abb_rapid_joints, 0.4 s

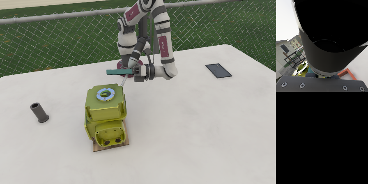R joints -17 51 108 -119 130 -28, 343 -132 228, -8 -99 11, -78 -1 -63, 10. Camera 866 -125 561, -74 15 -65, 22 97 -4
MoveAbsJ [-16.9,51.5,108.1,-119.4,129.8,-27.7], vmax, fine, tool0;
g_MoveTo 9.6;

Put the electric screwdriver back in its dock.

MoveAbsJ [-17.5,50.5,108.9,-118.5,129.6,-28.0], vmax, fine, tool0;
g_MoveTo 0.3;
